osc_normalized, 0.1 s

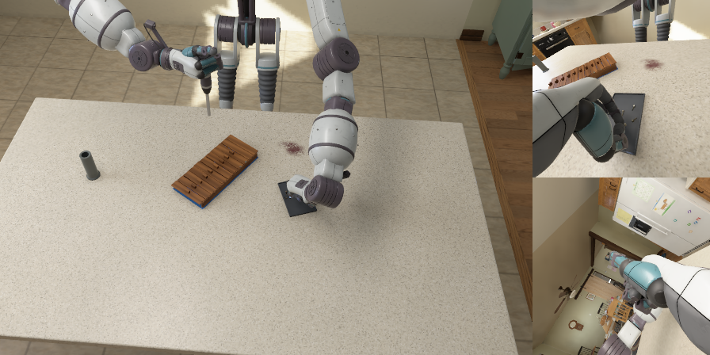R 574 21 513, -38 92 12, 92 38 -3, 0, tips 87 116 98, 32 48 84, 7 45 75. L 710 271 28, -17 13 -98, 61 79 0, 0, tips 24 -48 133, 28 -64 135, 9 -55 86. Base. Camera 1721 210 1376, -63 -4 -77, -8 100 1

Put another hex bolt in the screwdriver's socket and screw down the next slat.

[0.000, 0.000, 0.000, 0.000, 0.000, 0.000, 1.00, 0.000, 0.000, 0.000, 0.000, 0.000, 0.000, 0.000, 0.000, 0.000, 0.000, 0.000, 0.000, 0.000, 0.000, 0.000, 1.00, 0.000, 0.000, 0.000, 0.000, 0.000, 0.000, 0.000, 0.000, 0.000, 0.000, 0.000, 0.000]
